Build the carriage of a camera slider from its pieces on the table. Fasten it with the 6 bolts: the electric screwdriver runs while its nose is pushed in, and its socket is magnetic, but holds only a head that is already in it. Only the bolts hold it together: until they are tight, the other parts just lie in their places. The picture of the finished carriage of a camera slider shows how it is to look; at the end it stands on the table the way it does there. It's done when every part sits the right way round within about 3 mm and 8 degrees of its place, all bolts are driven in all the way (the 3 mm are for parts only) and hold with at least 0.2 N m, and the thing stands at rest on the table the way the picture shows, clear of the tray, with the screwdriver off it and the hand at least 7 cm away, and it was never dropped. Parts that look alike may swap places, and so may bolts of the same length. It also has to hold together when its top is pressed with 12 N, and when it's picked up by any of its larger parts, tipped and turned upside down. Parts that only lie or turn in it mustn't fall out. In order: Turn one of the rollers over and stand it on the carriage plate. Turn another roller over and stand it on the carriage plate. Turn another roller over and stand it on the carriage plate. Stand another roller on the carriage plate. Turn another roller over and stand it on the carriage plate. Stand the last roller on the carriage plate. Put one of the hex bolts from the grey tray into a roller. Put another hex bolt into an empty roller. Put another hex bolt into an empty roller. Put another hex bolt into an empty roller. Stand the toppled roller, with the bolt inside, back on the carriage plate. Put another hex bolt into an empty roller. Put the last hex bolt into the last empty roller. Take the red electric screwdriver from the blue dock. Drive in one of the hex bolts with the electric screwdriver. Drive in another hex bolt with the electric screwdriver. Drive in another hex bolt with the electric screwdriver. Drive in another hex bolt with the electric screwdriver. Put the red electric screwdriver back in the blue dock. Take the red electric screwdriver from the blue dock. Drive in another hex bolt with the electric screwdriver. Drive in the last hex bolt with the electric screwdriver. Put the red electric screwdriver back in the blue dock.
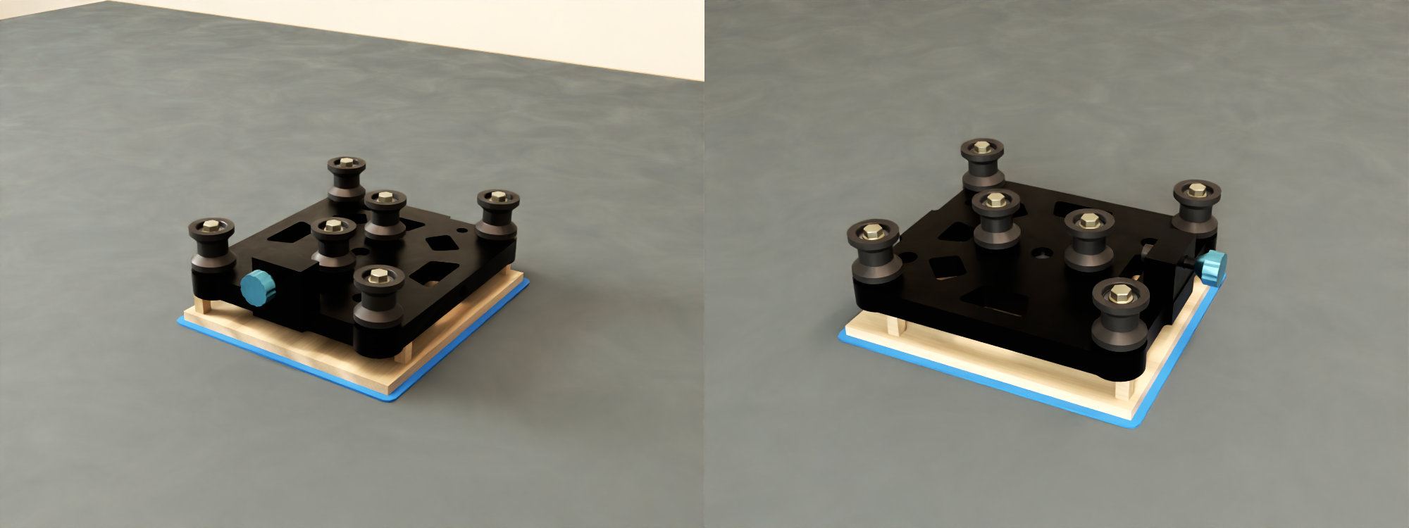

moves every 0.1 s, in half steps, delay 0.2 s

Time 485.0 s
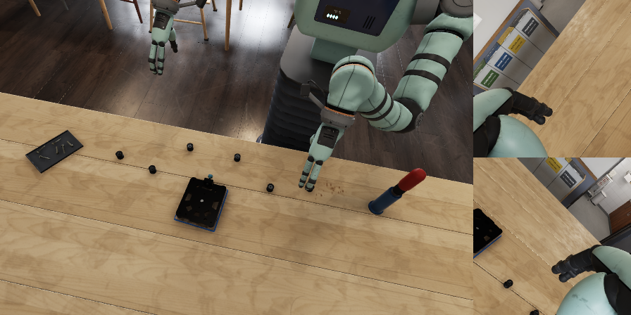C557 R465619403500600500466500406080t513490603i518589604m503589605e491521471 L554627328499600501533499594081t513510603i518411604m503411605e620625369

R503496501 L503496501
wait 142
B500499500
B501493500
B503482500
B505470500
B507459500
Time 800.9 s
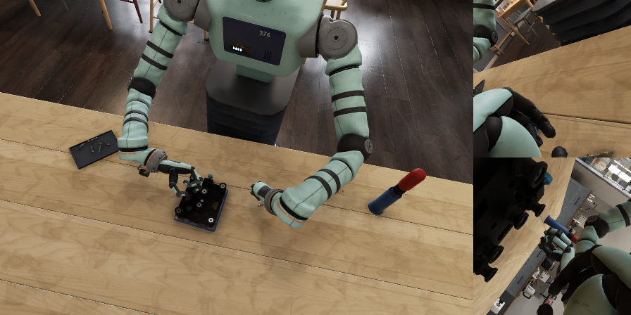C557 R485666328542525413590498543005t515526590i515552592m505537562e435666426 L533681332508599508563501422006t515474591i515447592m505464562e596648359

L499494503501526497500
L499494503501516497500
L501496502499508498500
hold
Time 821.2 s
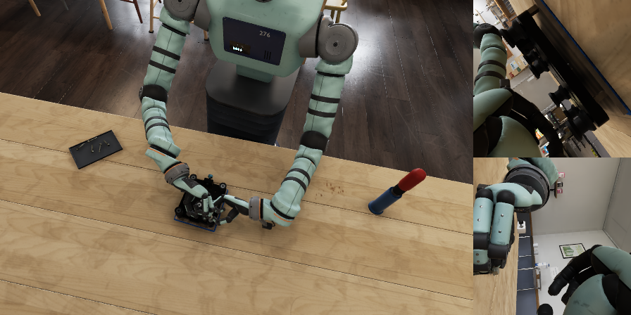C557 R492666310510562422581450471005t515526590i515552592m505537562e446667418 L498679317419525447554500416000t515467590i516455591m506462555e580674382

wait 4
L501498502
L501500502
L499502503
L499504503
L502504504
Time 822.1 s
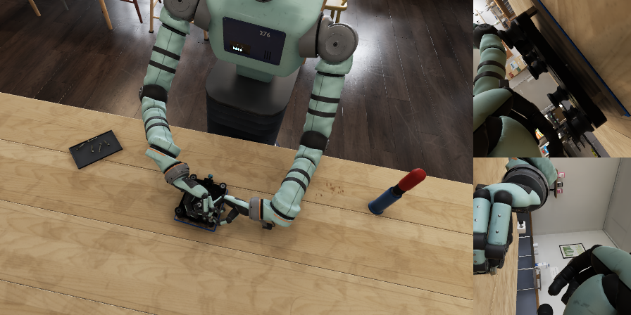C557 R492666310510562422581450471005t515526590i515552592m505537562e446667418 L498679317419525447554500416000t515467590i516455591m506462555e580674382

L502502504
L499502503
hold
L501498502
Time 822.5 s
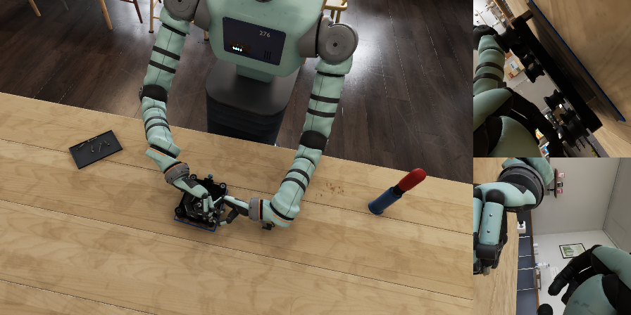C557 R492666310510562422581450471005t515526590i515552592m505537562e446667418 L498681317419525447555500416000t515467590i516455591m506462555e580675383

L501498502
hold
hold
hold
Lm500501501
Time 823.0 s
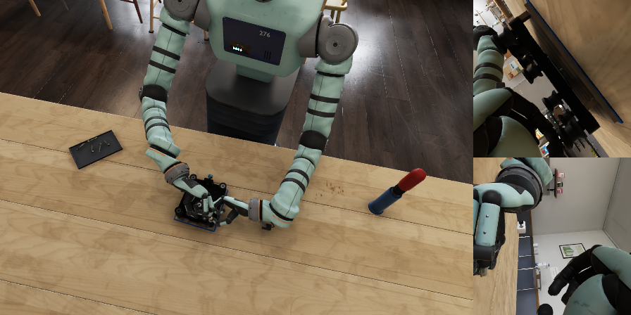C557 R492666310510562422581450471005t515526590i515552592m505537562e446667418 L497681317419525447555500416000t515467590i516455591m506463555e579675383

hold
Lt500499500i500501500
Li500501500m500499500
Lt500501500i500499500m500499499
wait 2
Li500498500m500501502
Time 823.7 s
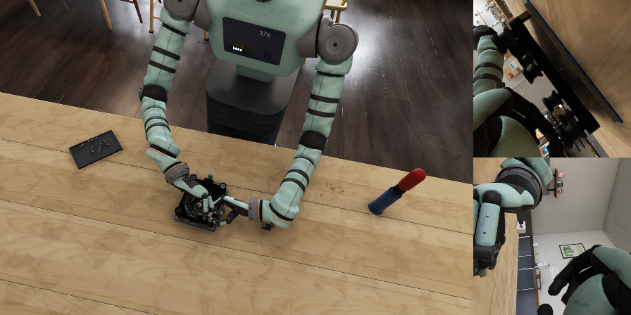C557 R492666310510562422581450471005t515526590i515552592m505537562e446667418 L497681317419525447555500416000t515467590i516455591m506462555e579675383

Lt500502500i500497500m500501504
Li499497500m500501506
Lt499502500
Lm500500503
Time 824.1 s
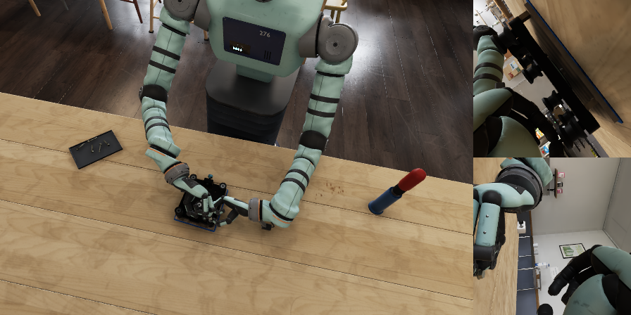C557 R492666310510562422581450471005t515526590i515552592m505537562e446667418 L497681317419525447555500416000t515468590i516454591m506463556e579675383

hold
Lm499500501
Lt500502500i500498500
Lm500500501
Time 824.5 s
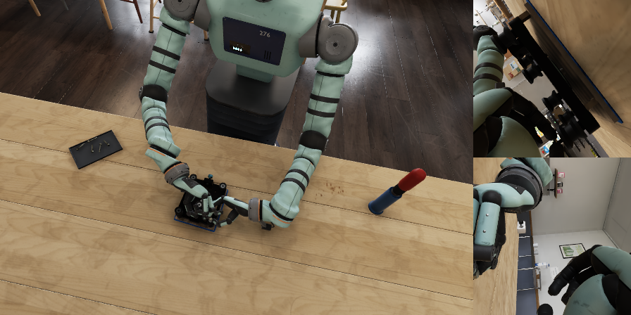C557 R492666310510562422581450471005t515526590i515552592m505537562e446667418 L497681317419525447555500416000t514470590i515451591m506464561e579675383

hold
hold
Lt500502500i499498500
hold
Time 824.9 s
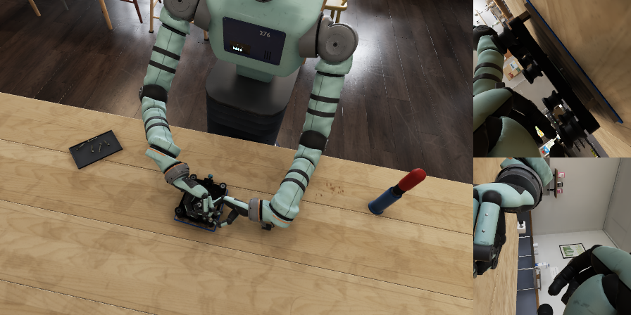C557 R492666310510562422581450471005t515526590i515552592m505537562e446667418 L497681317419525447555500416002t514471590i515449591m505464562e579675383

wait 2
L501496502
L501494502
L501490502
L501484502
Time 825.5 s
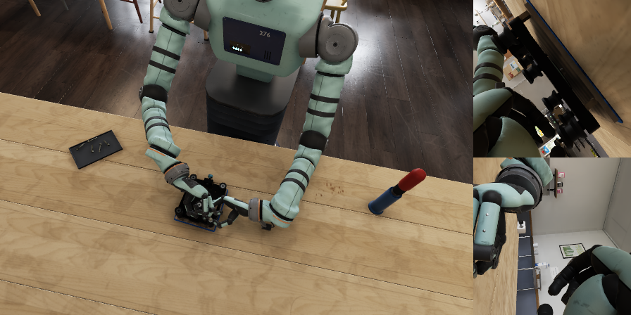C557 R492666310510562422581450471005t515526590i515552592m505537562e446667418 L497681317419525447555500416005t514473590i515447591m505464562e579675383

L501476502
L501468502
L499466503
L499474503
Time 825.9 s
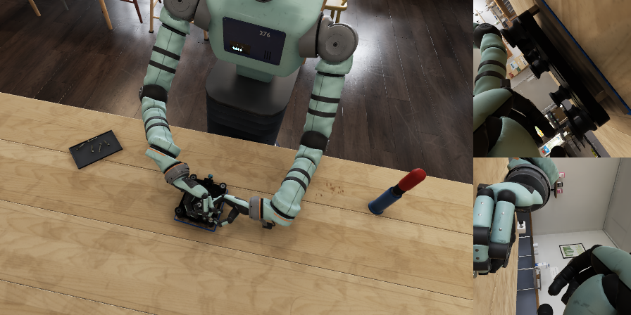C557 R492666310510562422581450471005t515526590i515552592m505537562e446667418 L498678317419525447555500416005t514473590i515447591m505464562e580674382

L501484502
L501490502
hold
hold
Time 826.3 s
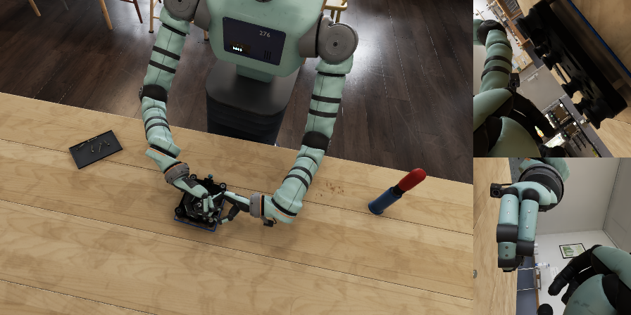C557 R492666310510562422581450471005t515526590i515552592m505537562e446667418 L498674317419525447554500416005t514473590i515447591m505464562e581674381

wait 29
R499496503
R496496506502498499500
R489498511504492500500
R478500520508486503500
R467502529511480506500
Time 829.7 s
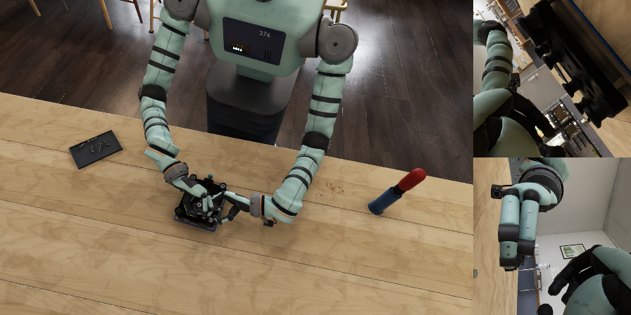C557 R491666311511563423582450471005t515526590i515552592m505537562e445666418 L498673317419525447554500416005t514473590i515447591m505464562e581674381

R457502538514474507500
R451504543517470508500
R448504546517470510500
R447502549516468513500
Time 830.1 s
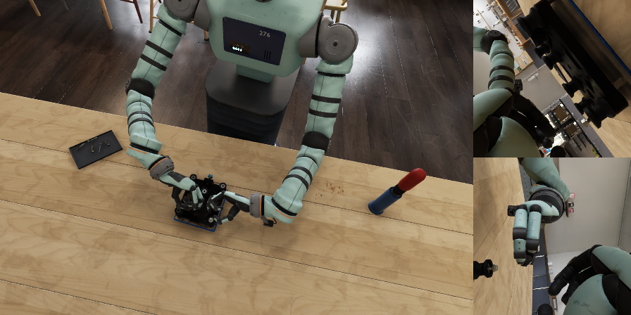C557 R484668318520570431588456481005t515526590i515552592m505537562e436662419 L497673317419525447554500416005t514473590i515447591m505464562e581674381

R450502550516468513500
R449504548518468512500
R448506546518470512500
R448506546517470514500
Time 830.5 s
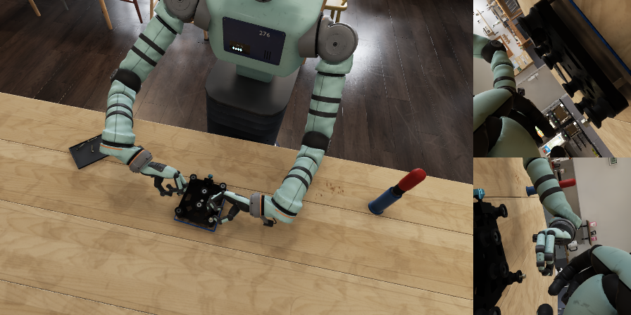C557 R473670328527579446594466497005t515526590i515552592m505537562e426655421 L497673317419525447554500416005t514473590i515447591m505464562e581674381

R449504548515470515500
R449504548515470515500
R451506547514470518500
R451504547514472518500
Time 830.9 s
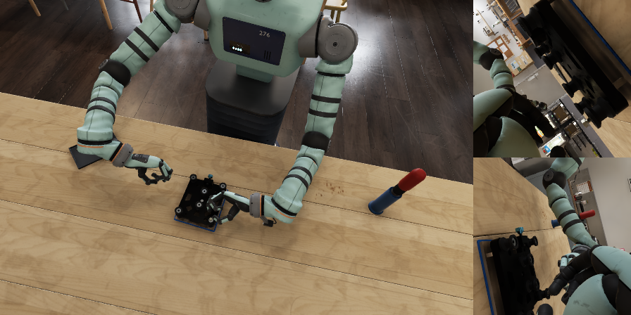C557 R461672339529587461596475515005t515526590i515552592m505537562e419648421 L497673317419525447554500416005t514473590i515447591m505464562e581674381

R451506549514472518500
R451506549512472519500
R449506548511474521500
R451504547511474521500
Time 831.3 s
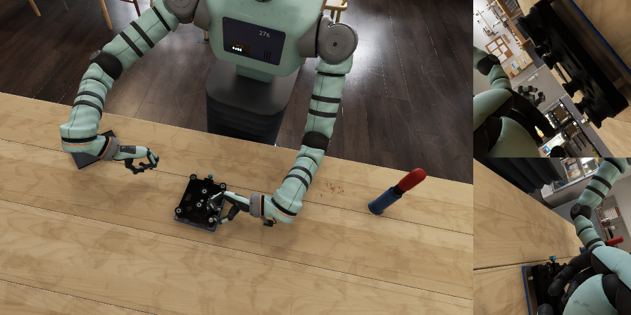C557 R450674350524594475593485533005t515526590i515552592m505537562e415641422 L497673317419525447554500416005t514473590i515447591m505464562e581674381

R452506551510474519500
R452506551509474520500
R451506549508474523500
R453506548508474523500
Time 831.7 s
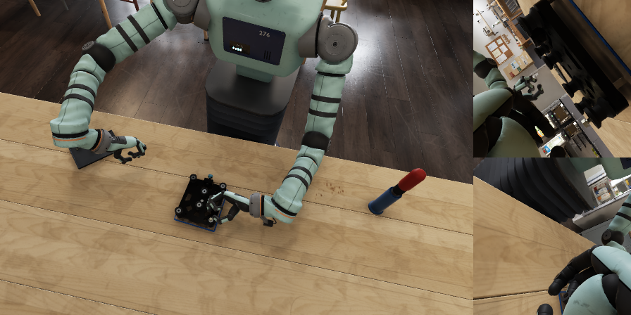C557 R441675359516598485588494548005t515526590i515552592m505537562e410636424 L497673317419525447554500416005t514473590i515447591m505464562e581674381

R453506548507476521500
R453506548505476522500
R452508551503476523500
R454508550503478523500
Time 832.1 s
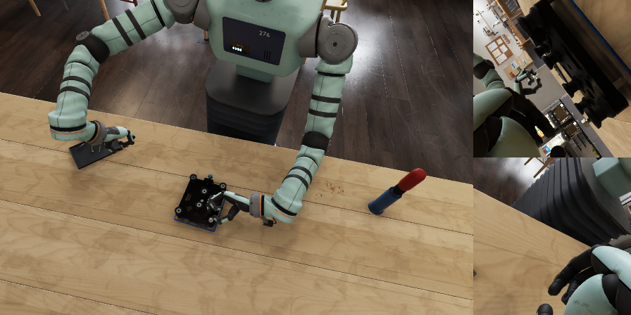C557 R428678371500600491576505565005t515526590i515552592m505537562e406631428 L497673317419525447554500416005t514473590i515447591m505464562e581674381

R453506548502478521500
R457506547502480519500
R465504539501484517500
R476502530499488513500
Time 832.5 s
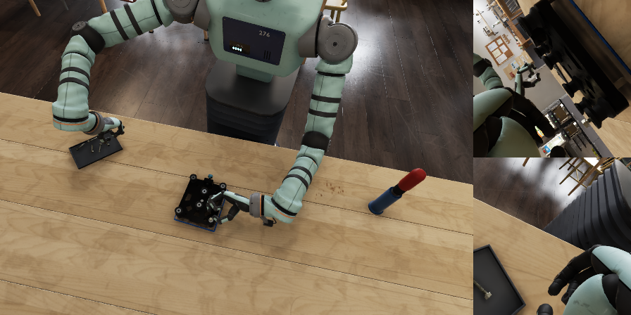C557 R417680382486599491562516577005t515526590i515552592m505537562e402628436 L497673317419525447554500416005t514473590i515447591m505464562e581674381

R486500519499492509500
R493498509
R500496504501498502500
hold
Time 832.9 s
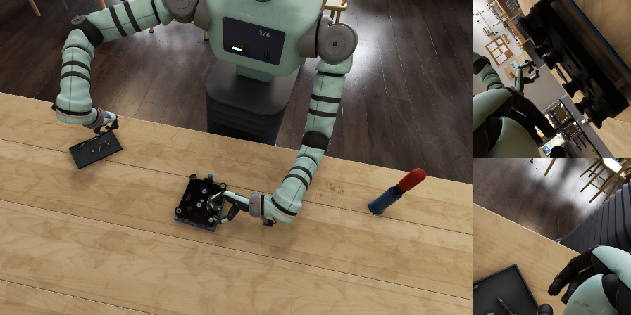C557 R412681387478597489554521582005t515526590i515552592m505537562e400627441 L497673317419525447554500416005t514473590i515447591m505464562e581674381

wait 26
R501498502
R500502500502500499500
R497508499505500496500
R492520497514500492500
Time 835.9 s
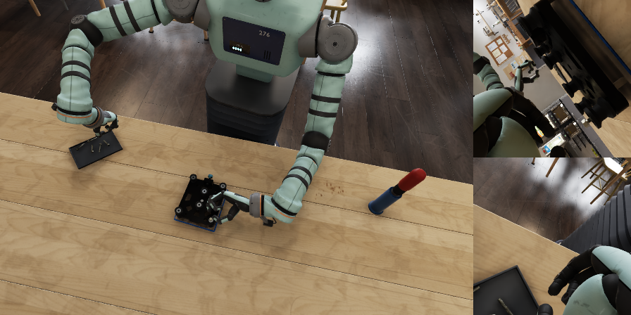C557 R411681387478597489553521582005t515526590i515552592m505537562e400627442 L497673317419525447554500416005t514473590i515447591m505464562e581674381

R487534495519502488500e517508458
R487540495519502488500
R488538497516500491500
R493534499508500494500e515512470
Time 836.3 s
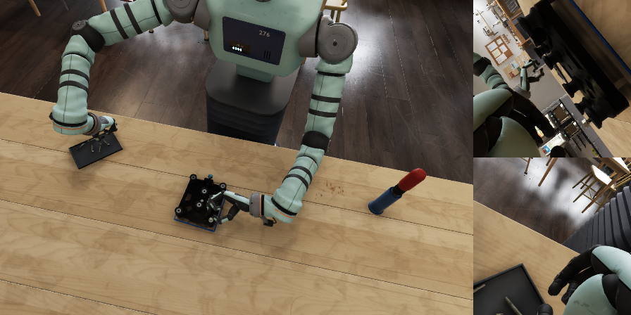C557 R410686387485599499555509583005t515526590i515552592m505537562e402628436 L497673317419525447554500416005t514473590i515447591m505464562e581673381

R500528500504500498500
R501518502
R502510504
R503504503
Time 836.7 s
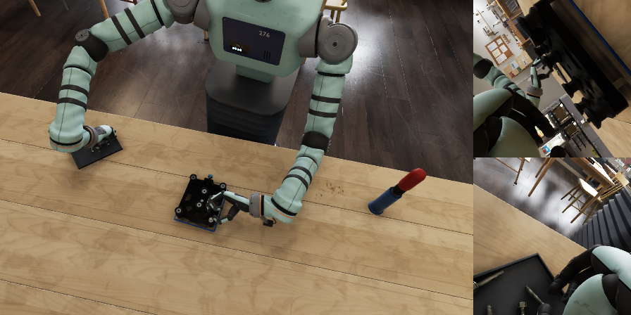C557 R408695386490599507555499583005t515526590i515552592m505537562e405631430 L497673317419525447554500416005t514473590i515447591m505464562e581674381

R503500501
hold
hold
hold
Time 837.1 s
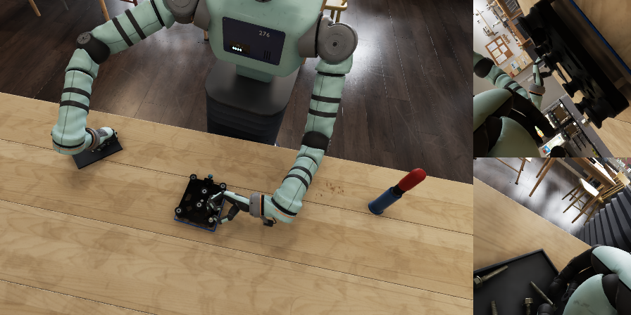C557 R408697386490599507555500583005t515526590i515552592m505537562e406633430 L497673317419525447554500416005t514473590i515447591m505464562e581674381

hold
hold
hold
R501498502
R501500502
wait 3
Ri499501500
hold
Rt500501500i499500500
Rt500503499i500497499m500500499
Rt500506498i501495498m500500497
Ri501495498
Rm500500497
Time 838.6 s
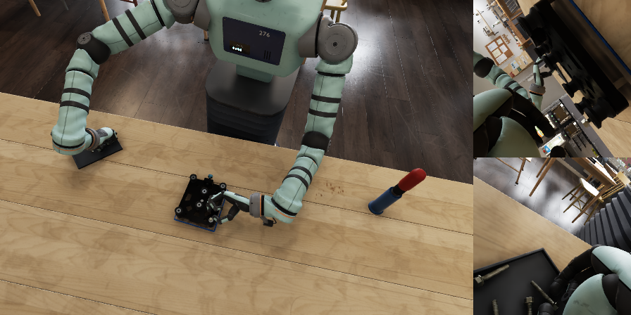C557 R408697386490599507555500583004t515527590i515552591m505537562e406633430 L497673317419525447554500416005t514473590i515447591m505464562e581674381

Rt500502500m500500497
Rt500502500i500498500
R503498501m500500497
Rt500502500i500498500
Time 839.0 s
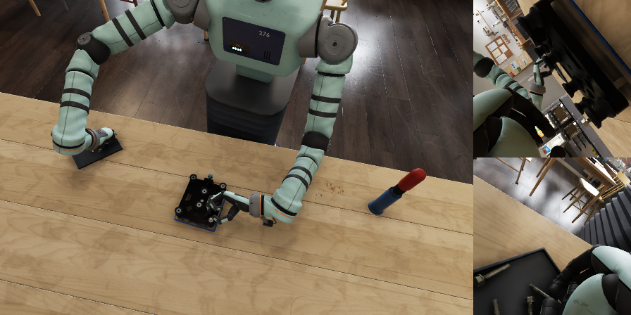C557 R408697386490599507555500583000t515532588i516547589m505537558e406633430 L497673317419525447554500416005t514473590i515447591m505464562e581674381

Rt500503500i500498500m500500498
Rm500500498
Rt500502500m500501498
R502500504i500497499
